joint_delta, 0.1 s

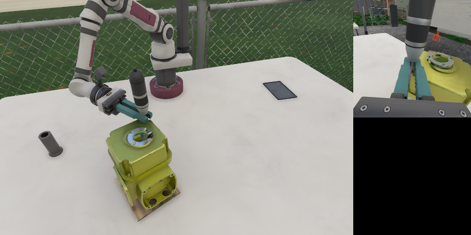R joints 48 48 101 47 103 0, 437 -128 207, 65 74 -15, 75 -66 -2, 10. Camera 866 -125 561, -74 15 -65, 22 97 -4

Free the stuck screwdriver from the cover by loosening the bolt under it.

R496512468467523496490
